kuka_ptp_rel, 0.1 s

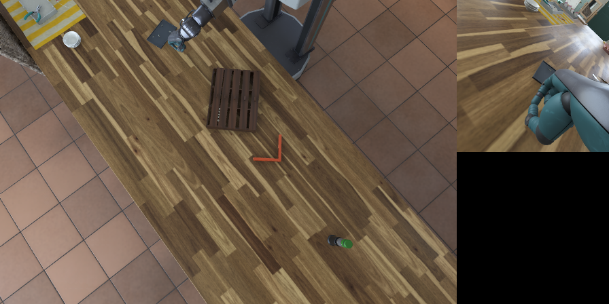R joints -4 75 65 -31 -64 87, 641 -33 56, 6 15 -99, 35 -93 -12, 0, tips 18 43 103, 20 54 103, 7 33 76, -8 30 69, -17 31 62. Torso joints 663. Base. Camera 926 781 1434, -11 -17 -98, -79 61 -2

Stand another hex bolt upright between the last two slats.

PTP_REL {A1 -2.18, A2 0.23, A3 -5.6, A4 0.08, A5 -0.75, A6 -0.40}
